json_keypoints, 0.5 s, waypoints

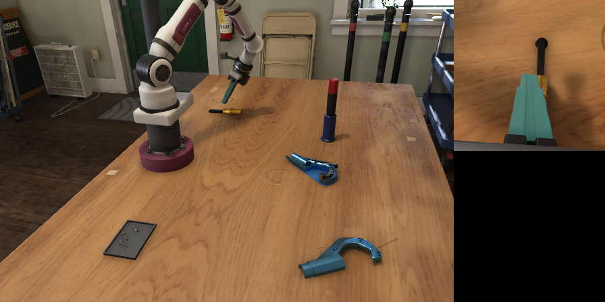R 84 353 68, -48 0 -88, 15 99 -8, 0. Camera 508 -885 581, -29 82 -49, 95 30 -5
{"arm": {"points": [141.1, 353.5, 173.2, 82.3, 343.6, 68.6, 85.3, 363.3, 67.0]}}

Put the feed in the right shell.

{"arm": {"points": [115.6, 361.8, 182.7, 81.9, 339.1, 67.9, 87.9, 380.8, 65.6]}}
